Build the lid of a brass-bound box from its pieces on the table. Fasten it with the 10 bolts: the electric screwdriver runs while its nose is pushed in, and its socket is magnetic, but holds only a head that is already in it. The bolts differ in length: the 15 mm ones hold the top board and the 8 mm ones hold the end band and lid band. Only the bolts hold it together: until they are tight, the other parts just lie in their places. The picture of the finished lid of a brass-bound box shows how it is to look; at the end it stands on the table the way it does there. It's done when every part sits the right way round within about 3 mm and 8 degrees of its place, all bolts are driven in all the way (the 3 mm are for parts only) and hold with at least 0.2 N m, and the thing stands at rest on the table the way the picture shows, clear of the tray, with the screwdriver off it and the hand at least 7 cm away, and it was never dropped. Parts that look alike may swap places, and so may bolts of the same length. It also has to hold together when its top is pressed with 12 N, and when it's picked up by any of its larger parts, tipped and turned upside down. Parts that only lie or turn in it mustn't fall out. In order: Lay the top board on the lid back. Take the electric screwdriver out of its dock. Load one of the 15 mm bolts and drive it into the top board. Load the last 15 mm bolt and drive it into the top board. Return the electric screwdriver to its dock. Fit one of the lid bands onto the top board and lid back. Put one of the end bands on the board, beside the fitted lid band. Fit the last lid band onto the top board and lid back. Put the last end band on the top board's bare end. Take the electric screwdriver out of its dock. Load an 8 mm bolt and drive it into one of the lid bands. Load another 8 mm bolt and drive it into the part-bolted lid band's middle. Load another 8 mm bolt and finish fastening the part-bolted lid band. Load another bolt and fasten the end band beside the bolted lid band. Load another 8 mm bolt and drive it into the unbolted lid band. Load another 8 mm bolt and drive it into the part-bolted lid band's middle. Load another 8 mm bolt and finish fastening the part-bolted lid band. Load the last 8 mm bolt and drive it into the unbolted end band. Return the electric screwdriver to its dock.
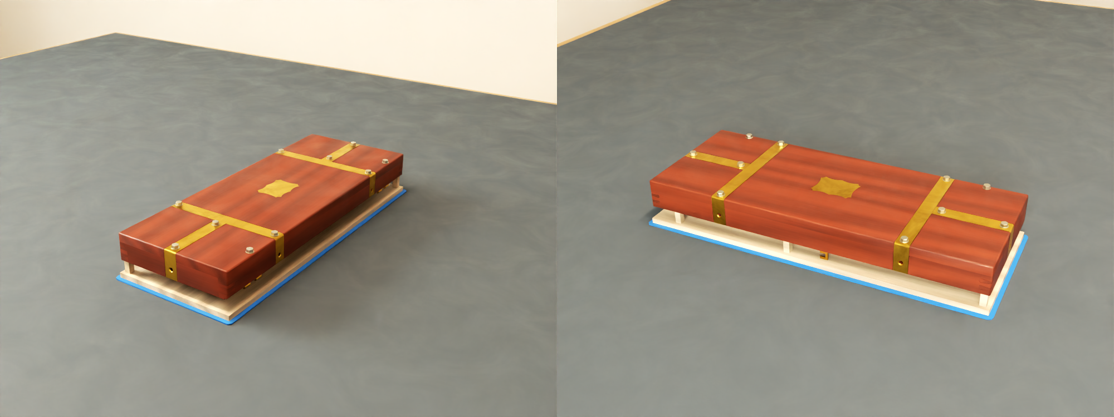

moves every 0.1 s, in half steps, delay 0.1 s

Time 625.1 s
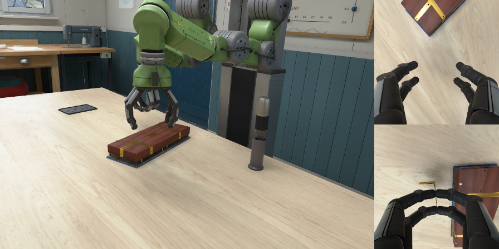C519 R468580531499600501584501445000t518492630i518505630m482507630r482494630e505534597 L483560437499600500597501526076t519546647i518454646m482454646r482546647e536514490

R589520461500496497500r500506496
R585520466
R578520475498496499500i500496498
R557522483
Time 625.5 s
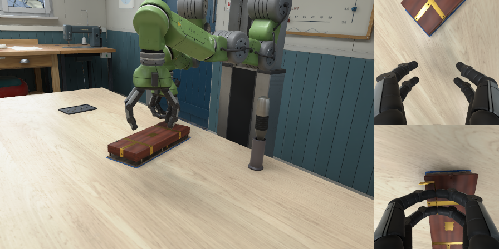C519 R487584523500600501585501447000t518492630i518505631m482507630r482495630e507534596 L483560437499600500597500526076t519546647i518454646m482454646r482546647e536514490

R536522489
R518518494
R506514500
hold
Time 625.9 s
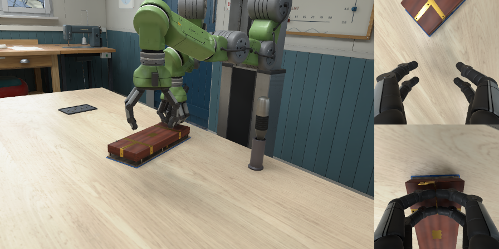C519 R494589520500600501585500448000t518492630i518505630m482507630r482495630e507535596 L483560437499600500597501526076t519546647i518454646m482454646r482546647e536514490

R502502501498500499500
R502500501
hold
hold
hold
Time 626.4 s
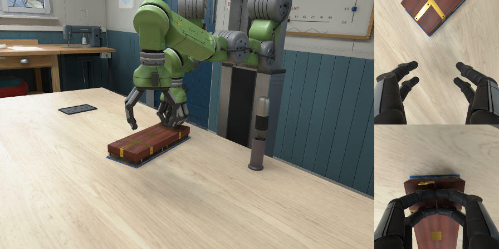C519 R493589520501600500585500448000t518492630i518505630m482507630r482495630e507536596 L483560437499600500597501526076t519546647i518454646m482454646r482546647e536514490

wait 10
Rt500502499i500496497
hold
hold
hold
hold
hold
hold
hold
hold
Ri500496498
hold
hold
hold
hold
hold
R502500501500504500500
R500502500500508500500
R500504500500508500500e498510496
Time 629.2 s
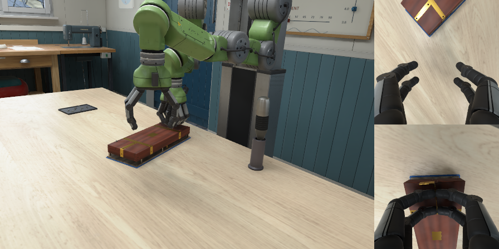C519 R493589520501600500585500447000t518492630i518505630m482507630r482495630e507536596 L483560437499600500597501526076t519546647i518454646m482454646r482546647e536514490

hold
R500502503500502500500
Rr500505497
Rt500501499i500498499m500498499r500502499
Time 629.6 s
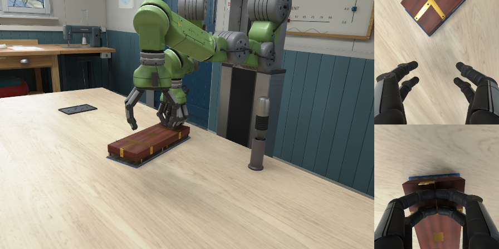C519 R493590520501600500583500444000t518492630i518505630m482507630r482495630e507537595 L483560437499600500597501526076t519546647i518454646m482454646r482546647e536515490

Rt500499500i500501500m500501500r500499500
hold
Rt500498500i500502500m500502500r500498500
hold
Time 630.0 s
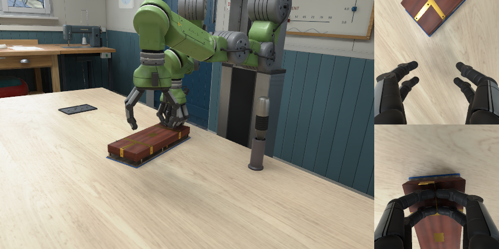C519 R493590520501600500583500444000t518491630i518506630m482508630r482493631e507537595 L483560437499600500597501526076t519546647i518454646m482454646r482546647e536515490

hold
Rt500499500i500504500m500502500r500496500
Ri500504500
hold
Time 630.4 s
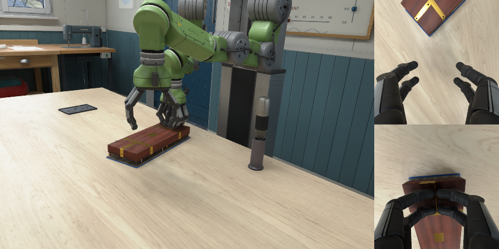C519 R493590520501600500583500444002t518489630i518508630m482510630r482492631e507537595 L483560437499600500597501526076t519546647i518454646m482454646r482546647e536515490

Ri500502500
Rt500498500i500503500m500502500r500498500
Rt500499501i500501500m500501501r500499500
Rt500497501i500503500m500503501r500497500
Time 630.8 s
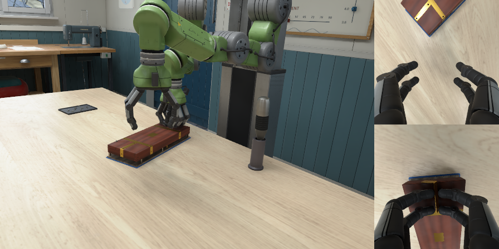C519 R493590520501600500583500444007t518489630i518511630m482511630r482488631e507537595 L483560437499600500597501526076t519546647i518454646m482454646r482546647e536515490

hold
Rt500498500m500502500
hold
Rt500498500i500502500m500502500r500498500
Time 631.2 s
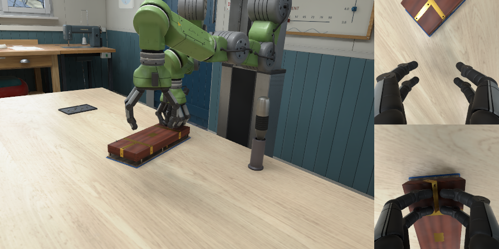C519 R493590520501600500583500444012t518486631i518514630m482514631r482486631e507537595 L483560437499600500597501526076t519546647i518454646m482454646r482546647e536515490

hold
hold
hold
Rt500498500i500502500m500502500r500498500
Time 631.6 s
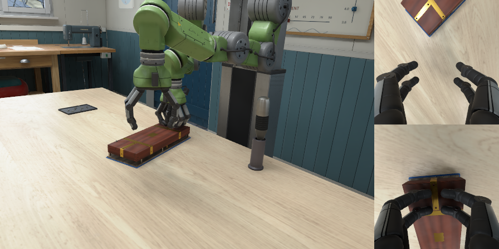C519 R493590520501600500583500444016t518484631i518516630m482515631r482484631e507537595 L483560437499600500597501526076t519546647i518454646m482454646r482546647e536515490

hold
Rr500499500
hold
Rt500499500i500502500m500502500r500498500
hold
Rt500499500
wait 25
R502498501
R503490503500496500500
R507484504500492500500t500497500i500502500m500502500r500498500
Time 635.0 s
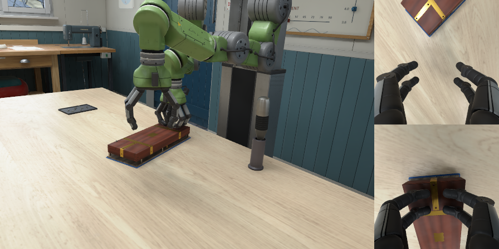C519 R493590520501600500583500444022t518481631i518519631m482519631r482481631e507537595 L483560437499600500597501526076t519546647i518454646m482454646r482546647e536515490

R524482515500492500500t500492501i500508500m500508500r500492500e504504511
R542486525t500487500i500513500m500513500r500487500e506512524
R554492536500498500500t500486505i500516506m500516506r500485506
R558496540t500489506i500511507r500489506e504504538
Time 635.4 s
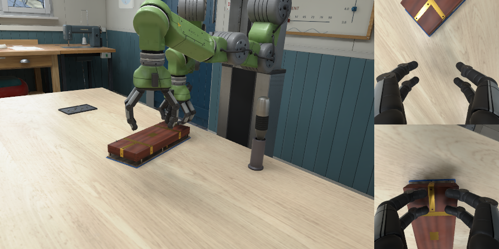C519 R498587523501600500585499448036t518474631i518526631m482525631r482474631e508538598 L483561437499600500597500526076t519546647i518454646m482454646r482546647e536515490

R554506536t500494505
R542516528i500502502e499514523
R524524512 Le502494501
R507528501
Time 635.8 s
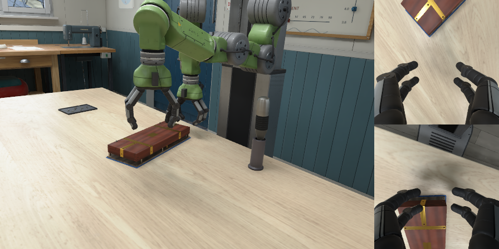C519 R509588530500600500585500448058t518463637i518537637m482537637r482463637e508539606 L483560437499600500597501526076t519546647i518454646m482454646r482546647e536516490

R498520496
R497510495
R497500495
R497498495
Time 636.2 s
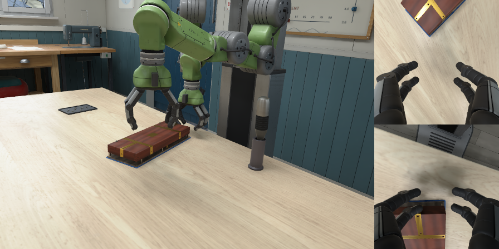C519 R509593529501600501585500448058t518463637i518537637m482537637r482463637e508542605 L483560437499600500597500526076t519546647i518454646m482454646r482546647e536515490

hold
R498500499
R500500503
R502500507r500499501
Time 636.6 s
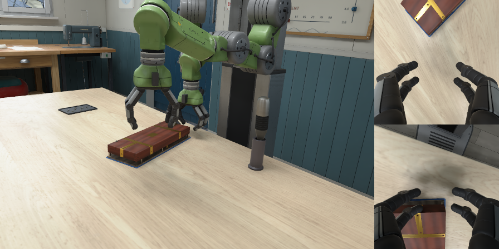C519 R509592528501600500585500448058t518463637i518537637m482537637r482464637e508542605 L483560437499600500597501526076t519546647i518454646m482454646r482546647e536515490

R505500510
R506500511
R505498507
hold
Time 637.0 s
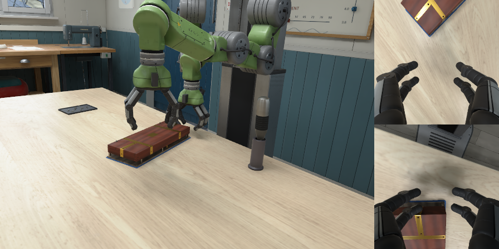C519 R510593530501600500585499448058t518463637i518537637m482537637r482462638e508541606 L483560437499600500597500526076t519546647i518454646m482454646r482546647e536515490

hold
hold
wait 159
Lt500504501i500495501m500496501r500504501
Lt500510502i500487502m500487502r500510501
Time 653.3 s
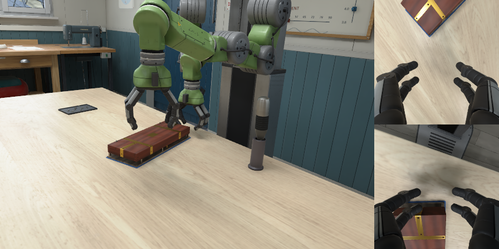C519 R510592530501600500585499448058t518463637i518537637m482537637r482462638e508541606 L483560437499600500597501526076t519546647i518454646m482454646r482546647e536515490

Lt500522501i500478501m500482501r500520501
Lt500521500i500477499m500477499r500520500
Lt500516498
Li500492499r500510499
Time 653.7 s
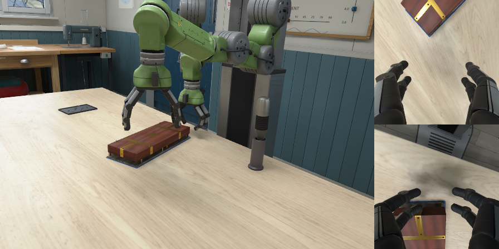C519 R510592530501600500585499448058t518463637i518537637m482537637r482462638e508541606 L483560437499600500597501526122t519569648i518431647m482432648r482567648e536515490

hold
Li500499500r500503499
Lt500501500m500499500
hold
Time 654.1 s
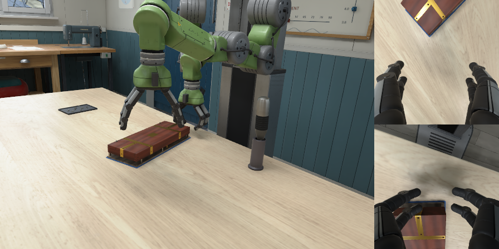C519 R510592530501600500585499448058t518463637i518537637m482537637r482462638e508541606 L483560437499600500597501526126t519574646i518426647m482426647r482573647e536515490

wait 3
R502498501
R502490501
R500482503e500500497
R502468504
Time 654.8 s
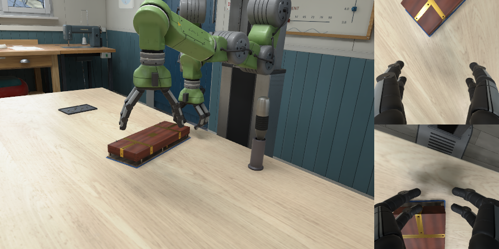C519 R510591530501600500585499448058t518463637i518537637m482537637r482462638e508541606 L483560437499600500597501526126t519574647i518426647m482426647r482574647e536515490

R503458505e501496493
R503454503
R502460501e501494487
R500470500
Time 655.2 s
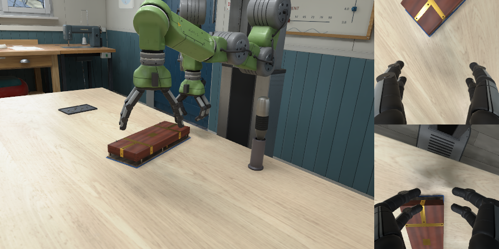C519 R510582530501600500585499448058t518463637i518537637m482537637r482462638e508540606 L483560437499600500597501526126t519574647i518426647m482426647r482574647e536515490

R500482500
R502492501e501500493
hold
hold
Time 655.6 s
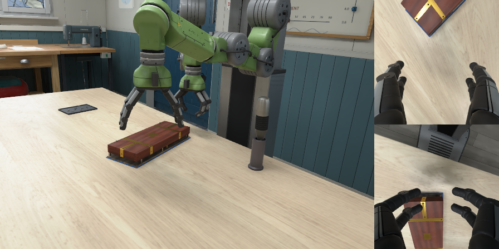C519 R510579530501600500585499448058t518463637i518537637m482537637r482462638e508539604 L483560437499600500597501526126t519574647i518426647m482426647r482574647e536515490

hold
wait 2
R500492503 L502492501
R500478503 L502478501
R502462501e500462497 L502462501e500464500
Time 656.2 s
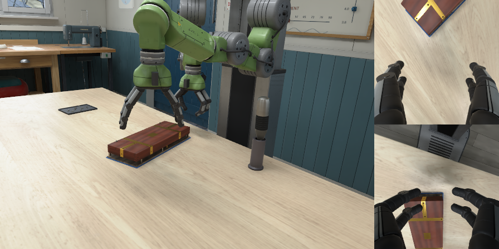C519 R510578530501600500585499448058t518463637i518537637m482537637r482462638e508539604 L483559437500600500597500526126t519574647i518426647m482426647r482574647e536515490

R502450501e501446498 L500450503e502448501
R502446501e500442500 L500442503
R502448501e500446500 L503448503e500448500
R500454500e500450500 L502454501
